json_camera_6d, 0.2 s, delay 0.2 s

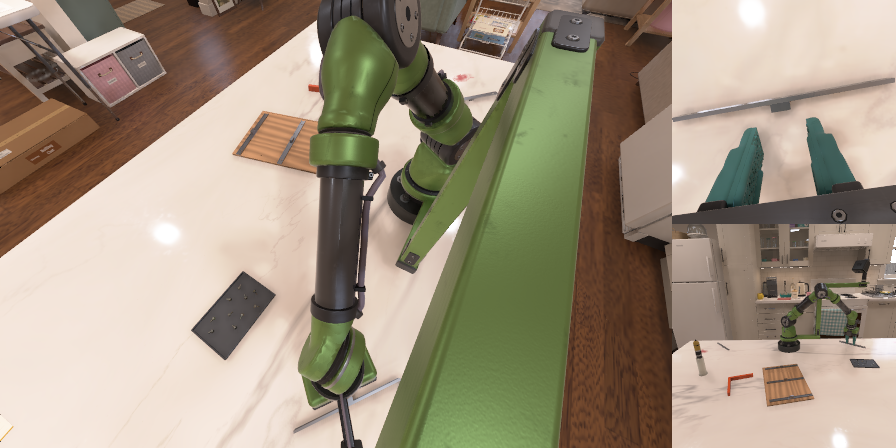R 12 274 411, 7 66 75, -93 32 -19, 40. Camera 530, 0 -50 -87
{"arm": {"position": [0.012, 0.274, 0.411], "rotation": [0.360, 0.683, -0.635, -0.930, 0.318, -0.186], "gripper": 0.040}}

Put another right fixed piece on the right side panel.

{"arm": {"position": [0.015, 0.292, 0.422], "rotation": [0.361, 0.683, -0.635, -0.930, 0.318, -0.186], "gripper": 0.040}}
